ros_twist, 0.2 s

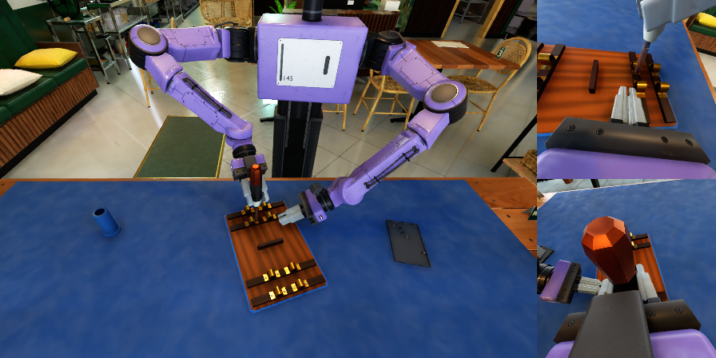R 522 -119 127, 78 36 -51, 42 -91 0, 35. L 508 -42 32, 23 -86 -47, -97 -26 0, 4. Base. Camera 989 -58 634, -74 -5 -68, -9 100 2

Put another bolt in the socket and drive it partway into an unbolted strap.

right_twist: {linear: {x: 0.006, y: 0.002, z: 0.000}, angular: {x: 0.00, y: 0.00, z: 0.00}}
right_gripper: {position: 0.026}
left_twist: {linear: {x: 0.000, y: 0.000, z: 0.000}, angular: {x: 0.00, y: 0.00, z: 0.00}}
left_gripper: {position: 0.014}
cmd_vel: {linear: {x: 0.000, y: 0.000}, angular: {z: 0.00}}
